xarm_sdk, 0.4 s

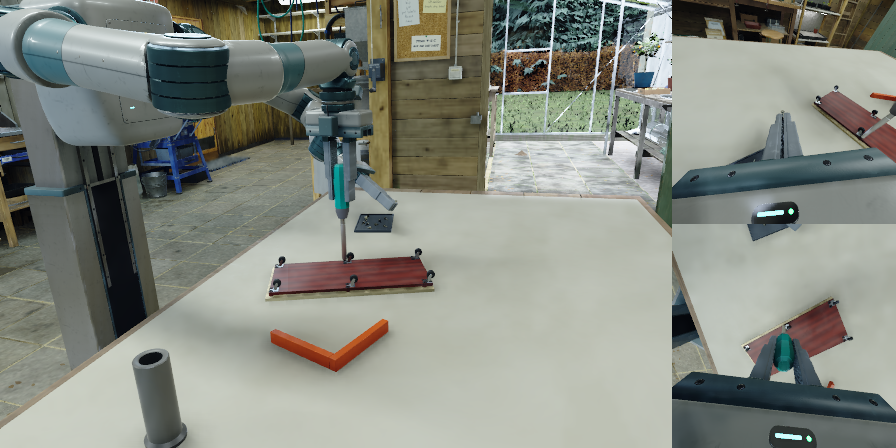R 575 -15 922, -1 0 -100, 96 -28 -1, 28. L 624 199 843, 78 -39 -49, -27 -92 30, 2. Base. Camera 882 -897 1156, -33 89 -30, 94 33 -5
right.set_servo_cartesian([574.8, -15.1, 921.5, -179.7, 0.0, 73.9])
right.set_gripper_position(186)
left.set_servo_cartesian([624.1, 199.1, 843.2, 148.5, -54.8, 10.4])
left.set_gripper_position(11)
base.move(0.0, 0.0, 0.0)

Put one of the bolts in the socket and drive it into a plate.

right.set_servo_cartesian([574.7, -14.2, 921.0, -180.0, 0.2, 73.9])
right.set_gripper_position(1)
left.set_servo_cartesian([643.9, 95.8, 848.7, 162.9, -71.5, -40.4])
left.set_gripper_position(0)
base.move(0.0, 0.1, 0.0)
